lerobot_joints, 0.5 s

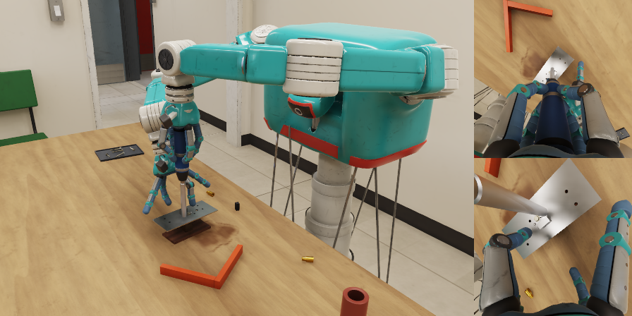R joints 65 36 -66 89 84 -72 138, 461 -72 811, -8 33 -94, 20 -92 -34, 86, tips 0 -49 123, 96 0 109, 0 49 123, -96 0 109. L joints 99 21 -78 74 -83 87 72, 481 -9 958, 2 0 -100, 100 1 2, 24, tips 0 17 121, 18 0 122, 0 -20 122, -19 0 122. Torso joints 407. Base. Camera 860 783 1315, -51 -77 -38, -83 55 1
{"right_j1.pos": 64.9, "right_j2.pos": 36.2, "right_j3.pos": -66.1, "right_j4.pos": 89.5, "right_j5.pos": 84.5, "right_j6.pos": -72.2, "right_j7.pos": 138.5, "right_grip.pos": 68, "right_thumb_x.pos": 0.0, "right_thumb_y.pos": -49.4, "right_thumb_z.pos": 122.9, "right_index_x.pos": 95.9, "right_index_y.pos": 0.0, "right_index_z.pos": 108.9, "right_middle_x.pos": 0.0, "right_middle_y.pos": 49.5, "right_middle_z.pos": 123.0, "right_ring_x.pos": -95.8, "right_ring_y.pos": 0.0, "right_ring_z.pos": 108.9, "left_j1.pos": 98.5, "left_j2.pos": 21.4, "left_j3.pos": -78.4, "left_j4.pos": 73.9, "left_j5.pos": -82.8, "left_j6.pos": 86.7, "left_j7.pos": 72.3, "left_grip.pos": 19, "left_thumb_x.pos": 0.0, "left_thumb_y.pos": 17.3, "left_thumb_z.pos": 121.4, "left_index_x.pos": 18.5, "left_index_y.pos": 0.0, "left_index_z.pos": 121.6, "left_middle_x.pos": 0.0, "left_middle_y.pos": -19.6, "left_middle_z.pos": 121.8, "left_ring_x.pos": -18.7, "left_ring_y.pos": 0.0, "left_ring_z.pos": 121.7, "t1.pos": 407.1, "forward.pos": 0.0, "left.pos": 0.0, "turn_left.pos": 0.0}

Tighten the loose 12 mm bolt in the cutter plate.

{"right_j1.pos": 65.0, "right_j2.pos": 36.2, "right_j3.pos": -66.1, "right_j4.pos": 89.4, "right_j5.pos": 84.5, "right_j6.pos": -72.3, "right_j7.pos": 138.5, "right_grip.pos": 68, "right_thumb_x.pos": 0.0, "right_thumb_y.pos": -49.3, "right_thumb_z.pos": 123.1, "right_index_x.pos": 95.6, "right_index_y.pos": 0.0, "right_index_z.pos": 109.1, "right_middle_x.pos": 0.0, "right_middle_y.pos": 49.8, "right_middle_z.pos": 123.0, "right_ring_x.pos": -95.2, "right_ring_y.pos": 0.0, "right_ring_z.pos": 109.2, "left_j1.pos": 98.7, "left_j2.pos": 21.6, "left_j3.pos": -78.2, "left_j4.pos": 73.8, "left_j5.pos": -82.3, "left_j6.pos": 87.1, "left_j7.pos": 71.8, "left_grip.pos": 7, "left_thumb_x.pos": -0.5, "left_thumb_y.pos": -9.9, "left_thumb_z.pos": 101.9, "left_index_x.pos": -19.6, "left_index_y.pos": 1.0, "left_index_z.pos": 89.6, "left_middle_x.pos": 0.0, "left_middle_y.pos": 20.3, "left_middle_z.pos": 88.8, "left_ring_x.pos": 19.3, "left_ring_y.pos": 0.0, "left_ring_z.pos": 89.7, "t1.pos": 406.9, "forward.pos": 0.2, "left.pos": 0.0, "turn_left.pos": 0.0}
